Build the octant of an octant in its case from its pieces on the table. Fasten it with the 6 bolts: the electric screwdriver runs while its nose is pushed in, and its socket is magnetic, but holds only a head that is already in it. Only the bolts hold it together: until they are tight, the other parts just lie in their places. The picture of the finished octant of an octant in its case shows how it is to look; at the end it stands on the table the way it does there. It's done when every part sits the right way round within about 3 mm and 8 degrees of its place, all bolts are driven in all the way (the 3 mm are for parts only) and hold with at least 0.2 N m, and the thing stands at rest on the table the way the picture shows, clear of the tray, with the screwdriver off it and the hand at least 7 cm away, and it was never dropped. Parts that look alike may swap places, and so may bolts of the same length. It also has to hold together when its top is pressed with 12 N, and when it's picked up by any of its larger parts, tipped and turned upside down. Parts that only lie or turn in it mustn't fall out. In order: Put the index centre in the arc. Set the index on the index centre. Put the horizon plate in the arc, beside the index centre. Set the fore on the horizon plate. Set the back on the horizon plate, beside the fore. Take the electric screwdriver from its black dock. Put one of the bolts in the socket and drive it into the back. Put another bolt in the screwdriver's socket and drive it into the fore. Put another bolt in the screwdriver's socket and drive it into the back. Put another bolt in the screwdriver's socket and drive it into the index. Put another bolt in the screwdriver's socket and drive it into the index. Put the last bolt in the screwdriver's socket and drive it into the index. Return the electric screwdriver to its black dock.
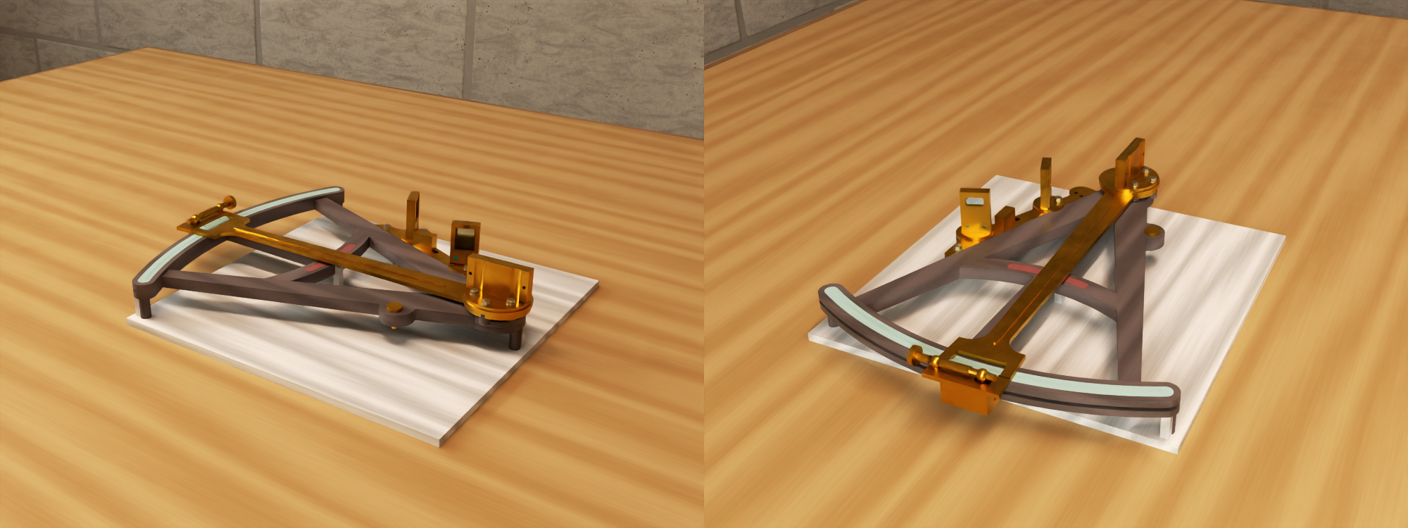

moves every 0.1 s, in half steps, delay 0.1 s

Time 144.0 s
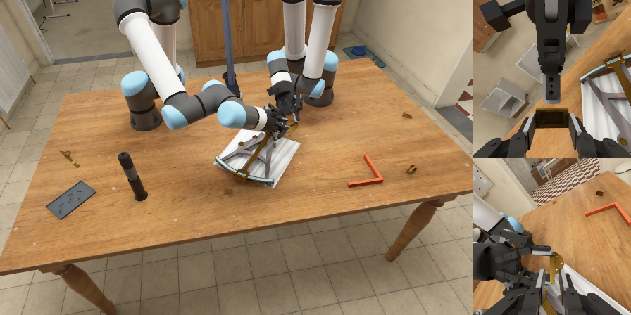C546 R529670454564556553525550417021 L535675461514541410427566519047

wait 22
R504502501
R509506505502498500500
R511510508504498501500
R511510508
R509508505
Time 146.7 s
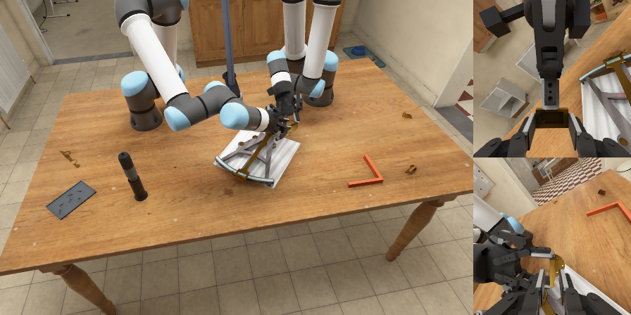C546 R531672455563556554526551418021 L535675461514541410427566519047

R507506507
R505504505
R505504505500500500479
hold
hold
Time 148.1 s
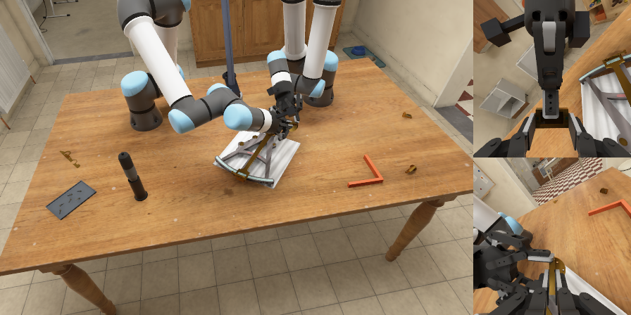C546 R533673456563556554526551418008 L535675461514541410427566519047

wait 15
L500500498500500500514
L500500498500500500512
hold
hold
L500498502
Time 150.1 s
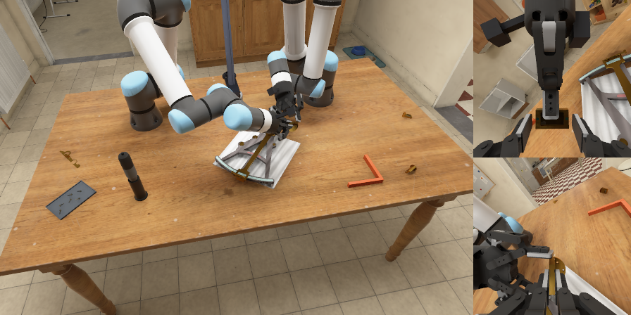C546 R533673456563555554526551418008 L535676461514541410427566519059

L499498506
L503498510502498498500
L511496512505498495500
L523498507509496491496
L540504503518494486500
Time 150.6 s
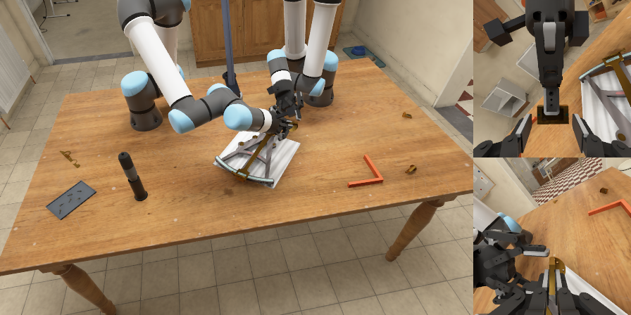C546 R533673456563555554526551418008 L536675462515542411428567519059

L555508495527492481491
L571516481534490476500
L583522469538488473494
R496500501498498500500 L587524467542488473500
R493500505494494503500 L589522472543488478495
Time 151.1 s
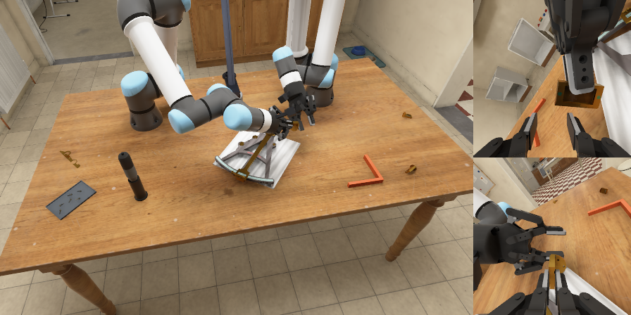C546 R533673456563555554526551418008 L553678459531559425440573533044

R490504511487488506500 L589518472545490480500
R487508520479480509500 L587518471547492480495
R484514528470474510500 L587520469547492482500
R483520534466470514500 L585520469546492486495
R483526538462464515500 L587522469548492488500
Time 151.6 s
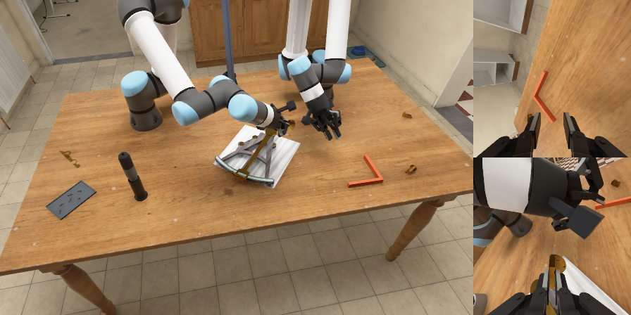C546 R530675460552567553535539415008 L577685451549576458450564558034

R484526540460462515500 L585522471547492492495
R484524540460462515500 L585522471547494494500
R484524540460462515500 L585520471549494497497
R484524542460460515500 L587520469548494501500
R486522543460462515500 L585518469546494504500
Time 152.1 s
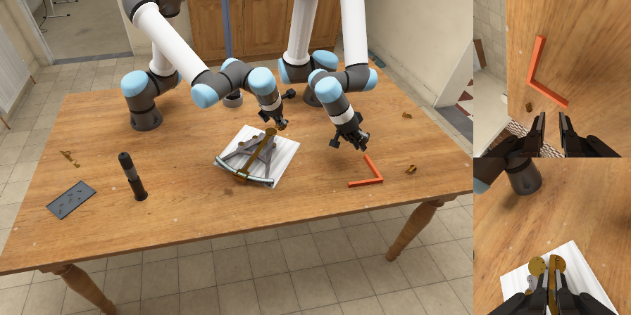C546 R525683471525590537561515422008 L601691443556583499449535578021

R486522543460462515500 L587518469548494506500
R489524539464464513500 L585516469547496508500
R489528533468468510500 L585518467547496512500
R492530527475474509500 L583518465545494514503
R495526520483482506500 L581520469544494516503
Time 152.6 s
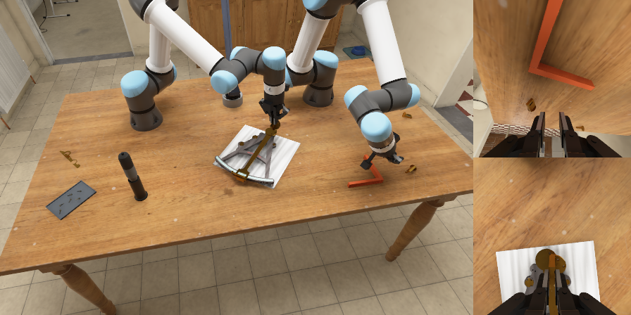C546 R522689482505600508583500445008 L624696434548579538444494583021

R496522512489490505500 L576522474540494516496
R497518506496496501500 L565526481532496514500
R498512502 L550526487525496511500
L535526495517498508500
L522522501509498505500
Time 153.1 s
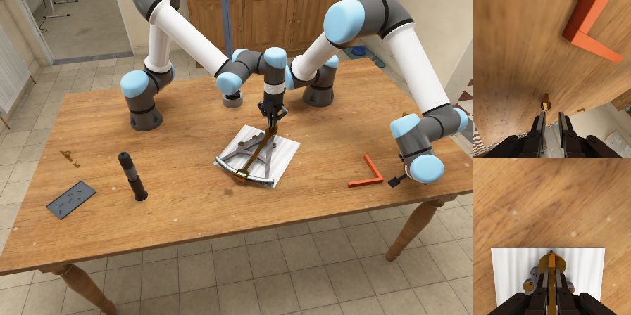C546 R521695485501600499588498453008 L643702428535567565444459572020

R500500500 L511516506
L503508505
hold
hold
hold
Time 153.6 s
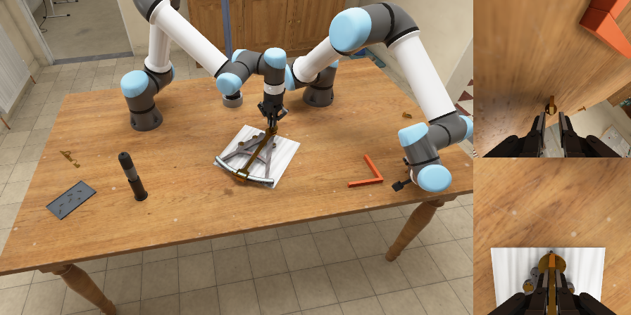C546 R521695485501600499588498453008 L646705428533565568444455570020

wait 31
R500494500
R498488500
R498480500495500503500
R498478500491500507500
R500478502486498510500
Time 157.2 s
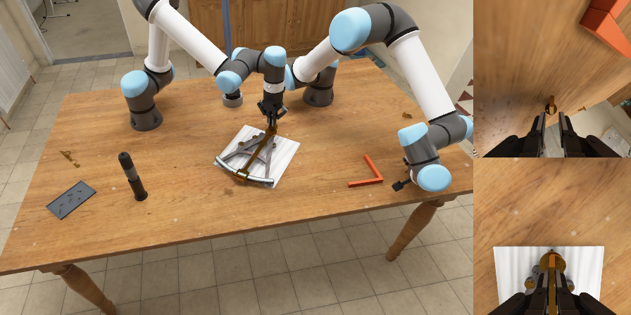C546 R521693485500600498588499453008 L646705428533565568444455570020

R502486502480498513500
R502500502477498517500
R500512502478498515500
R500518500482498512500
R500518500489500507500
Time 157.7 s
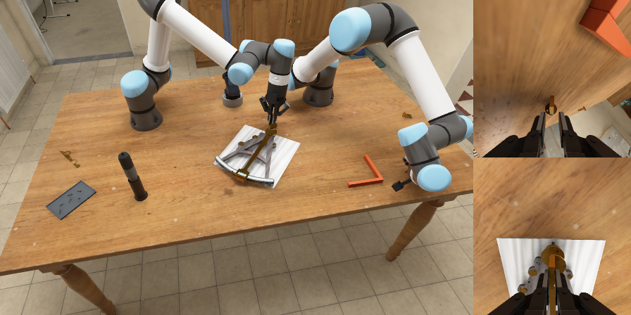C546 R521691485488597481589502454008 L646705428533565568444455570020

R498518500494500503500
R500512500
R500506500
hold
hold
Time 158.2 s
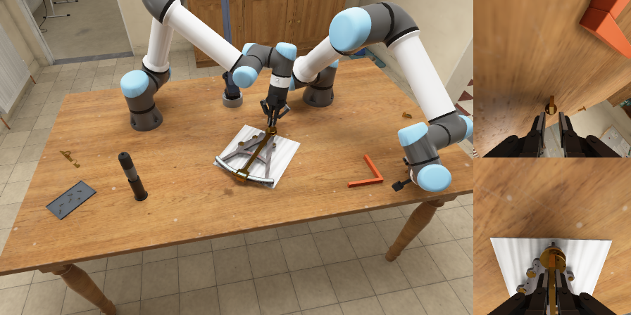C546 R521695485485596475589502454008 L646705428533565568444455570020

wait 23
R500500500
R502504500
R502510500498502500500
hold
R500504500
R500500500500500498500
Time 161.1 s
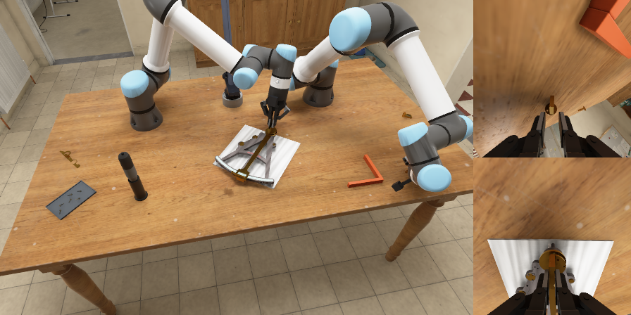C546 R521696485485596475588501453008 L646705428533565568444455570020

hold
hold
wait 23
R500502500
R500504500
R500506500
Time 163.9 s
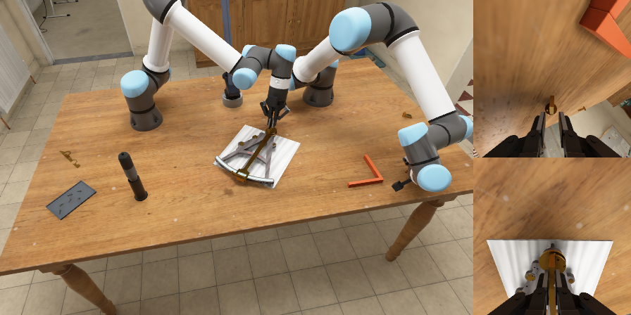C546 R521697485486596475588501453008 L646705428533565568444455570020

R500506500
R500508500
R500508500
hold
hold
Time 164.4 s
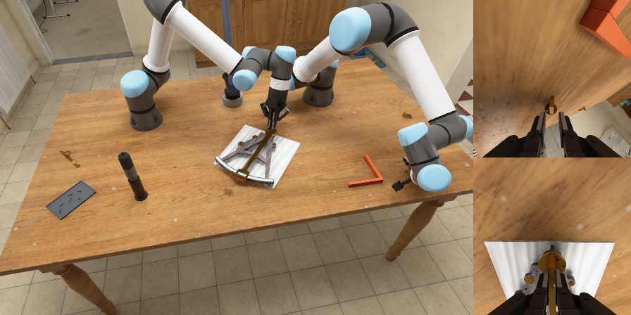C546 R521698485486596475588501453008 L646705428533565568444455570020

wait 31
R498506500500498500500
hold
hold
hold
hold
hold
hold
hold
hold
hold
hold
hold
hold
hold
hold
hold
hold
hold
hold
hold
hold
hold
hold
hold
hold
hold
hold
hold
hold
R500504500
hold
R500502500500500500515
R498502500500500500514
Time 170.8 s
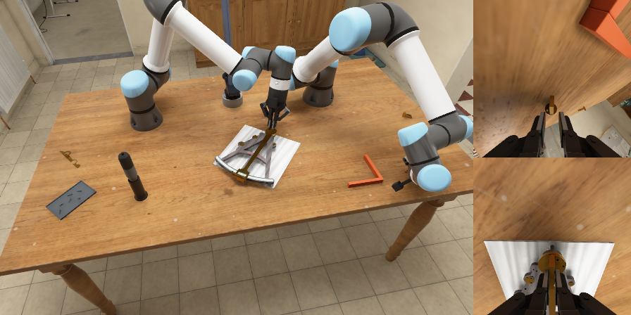C546 R521698485486596475589500454008 L646705428533565568444455570020

hold
hold
hold
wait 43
R500498500
R502494502
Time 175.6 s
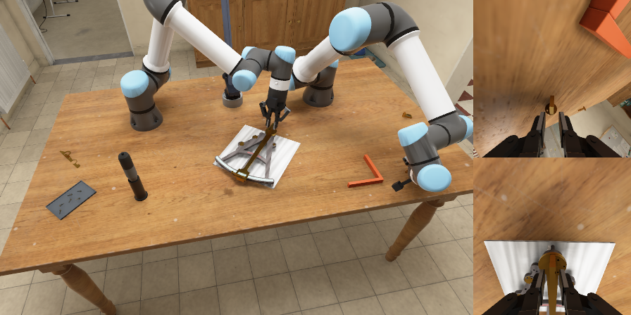C546 R521698485486596475589501454022 L646705428533565568444455570020

R500490502
R494484499502502500500
R484478498502504502500
R469478492502506502500
R452478485502510500500
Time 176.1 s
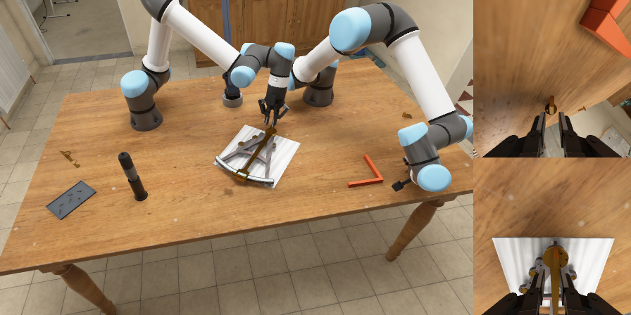C546 R518694485485596476588501452022 L646705428533565568444455570020

R434484479504514501500
R421490475506518501500
R409496471506520501500
R403498469506520501500
R405500471506518501500
